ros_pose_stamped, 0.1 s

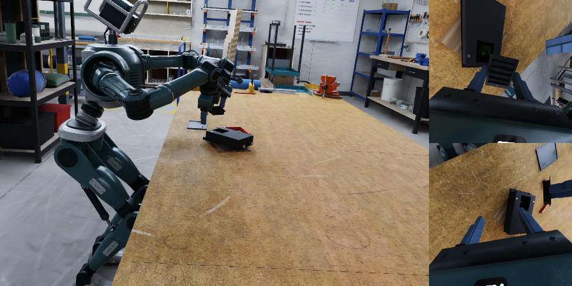R 441 -202 161, -1 49 -87, 26 84 47, 74. L 483 -25 154, -17 -55 -82, -62 -59 52, 55. Base. Camera 431 -1693 511, 3 95 -30, 100 -1 6
right_pose: {position: {x: 0.4413, y: -0.2023, z: 0.1613}, orientation: {x: -0.124, y: -0.960, z: -0.250, w: 0.036}}
right_gripper: {position: 0.0739}
left_pose: {position: {x: 0.4828, y: -0.0249, z: 0.1544}, orientation: {x: 0.891, y: -0.340, z: 0.022, w: 0.301}}
left_gripper: {position: 0.0548}
base: {forward: 0.0000, left: 0.0000, turn_left: 0.000}

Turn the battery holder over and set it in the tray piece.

right_pose: {position: {x: 0.4403, y: -0.2382, z: 0.1488}, orientation: {x: -0.058, y: -0.991, z: -0.117, w: 0.011}}
left_pose: {position: {x: 0.4969, y: -0.0405, z: 0.1386}, orientation: {x: 0.924, y: -0.340, z: -0.041, w: 0.169}}
left_gripper: {position: 0.0510}
base: {forward: 0.0000, left: 0.0001, turn_left: 0.000}
